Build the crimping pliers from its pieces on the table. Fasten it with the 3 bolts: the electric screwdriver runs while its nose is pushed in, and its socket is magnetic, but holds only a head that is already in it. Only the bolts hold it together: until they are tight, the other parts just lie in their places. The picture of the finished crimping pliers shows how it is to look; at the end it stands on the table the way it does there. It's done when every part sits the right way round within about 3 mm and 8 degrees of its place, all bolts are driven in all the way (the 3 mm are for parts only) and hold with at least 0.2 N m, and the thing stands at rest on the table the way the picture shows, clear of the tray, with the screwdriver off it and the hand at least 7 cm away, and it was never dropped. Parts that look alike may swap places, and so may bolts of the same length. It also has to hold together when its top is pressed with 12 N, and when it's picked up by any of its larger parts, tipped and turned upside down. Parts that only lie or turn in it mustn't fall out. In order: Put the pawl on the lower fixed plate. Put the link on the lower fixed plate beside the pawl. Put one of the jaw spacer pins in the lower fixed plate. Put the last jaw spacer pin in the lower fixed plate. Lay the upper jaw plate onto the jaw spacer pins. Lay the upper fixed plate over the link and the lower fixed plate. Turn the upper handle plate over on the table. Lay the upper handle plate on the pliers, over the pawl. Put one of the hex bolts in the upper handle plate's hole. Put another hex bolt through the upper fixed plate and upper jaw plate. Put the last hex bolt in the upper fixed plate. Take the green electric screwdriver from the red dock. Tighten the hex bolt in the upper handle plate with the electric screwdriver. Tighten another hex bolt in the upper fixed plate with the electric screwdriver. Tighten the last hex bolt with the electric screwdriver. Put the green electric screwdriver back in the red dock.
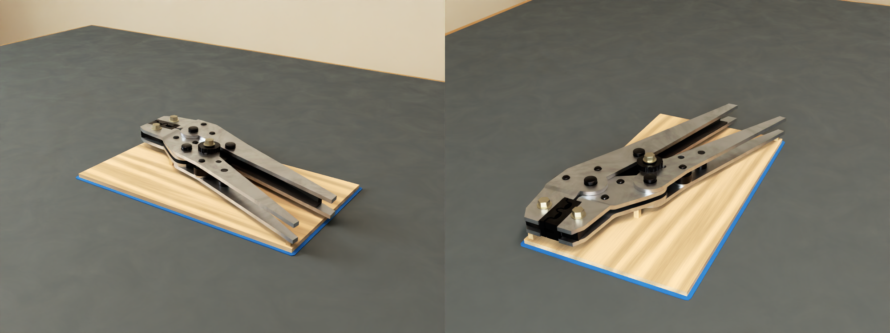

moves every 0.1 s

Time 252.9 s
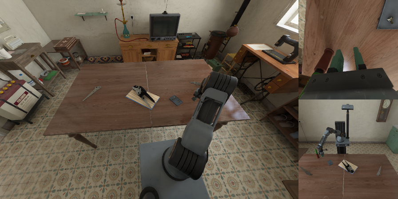C552 R605674379501600497429502570030e570574321

R510500494500503500500 B566496442
R508500495 B570496439
R507501497500502500500 B572495437
R504501499 B572495439
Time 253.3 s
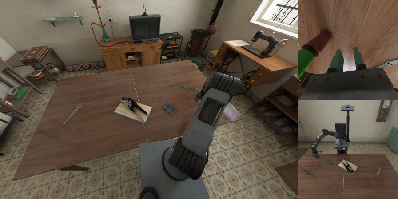C552 R608675376501600497431502572030e572574320

B570495440
R498500502500499500500 B567496445
R496500503 B563496449
R493500504500498500500 B557497455
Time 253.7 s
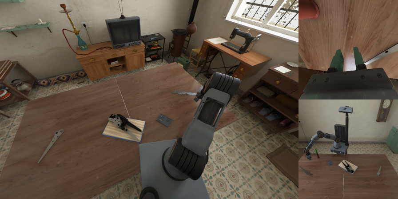C552 R608675377501600497431502572030e571574320

R492499504500498500500 B550497460
R490499506500497500500 B541498467
R488499506500497500500 B532498475
R485500507500497500500 B522499484
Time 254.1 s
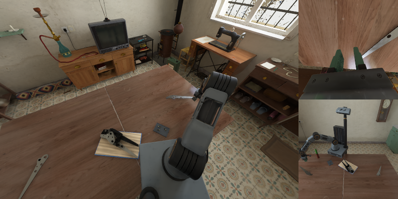C552 R604675379501600497428502570030e570574322

R483500508500496500500 B511499492
R483499507501496500500
R486499506501497500500
R491500504500498500500
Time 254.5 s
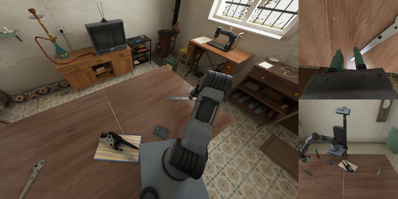C552 R597674383501600498425502566030e566574323

hold
R499500500
R499500500
hold
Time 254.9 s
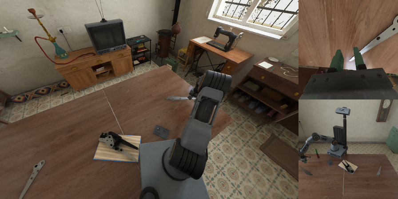C552 R596675383501600497424502565030e565574323

hold
hold
R499500501
R500500500 B500500500
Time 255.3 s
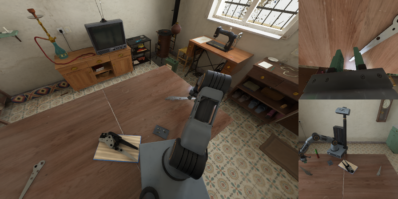C552 R596675384501600497424502565030e565574323

hold
hold
hold
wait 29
R500500500500500500516
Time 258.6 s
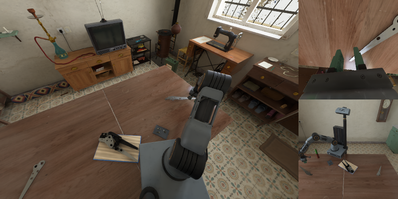C552 R596675383501600497424502565030e565574323

R498501503500503500500
R496503506500507500500
R492507512500512500500
R490510517500518500500
